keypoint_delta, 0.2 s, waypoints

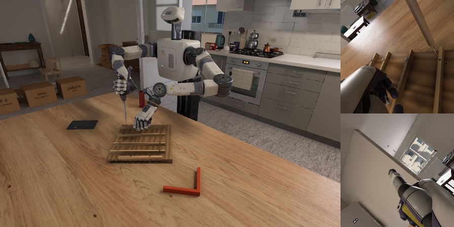R -197 279 906, 60 -19 -77, -79 -26 -55, 0, tips 67 94 80, 21 41 82, 5 40 80, -11 39 78, -29 45 75. L -132 518 888, 0 100 0, 71 0 70, 4, tips 18 -33 106, 18 -61 108, 6 -44 74, -10 -40 66, -21 -39 59. Base. Camera 564, 1 43 90, 100 -1 0

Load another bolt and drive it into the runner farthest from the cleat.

R501511501499498500499499500t499500501i500499495m500501495r500501495l500500498 L500503500497501498503501504t500501500i500499500m500500500r500500500l500500499 B500500500
